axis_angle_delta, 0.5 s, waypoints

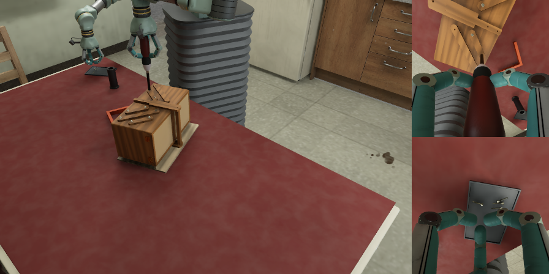R 577 -221 55, 4 5 -100, -79 -61 -7, 11, tips 0 -14 132, 12 7 132, -12 7 133. L 405 392 318, 1 2 -100, 99 17 2, 25, tips 0 23 132, 18 -9 131, -17 -8 132. Base. Camera 634 1547 835, -29 -74 -61, -93 37 -1

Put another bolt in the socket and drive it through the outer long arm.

right position: -0.2 0.1 1.6; rotation: 0.05 -0.11 0.99 21.2; gripper: 1.1; thumb: 0.0 0.0 0.0; index: 0.0 0.0 0.0; middle: 0.0 0.0 0.0
left position: 0.0 0.1 0.2; rotation: -0.58 0.81 -0.09 0.3; gripper: 1.0; thumb: 0.0 -1.6 -1.1; index: -1.9 1.4 -1.8; middle: 1.5 0.8 -1.1
base: 0.0 0.0 0.0
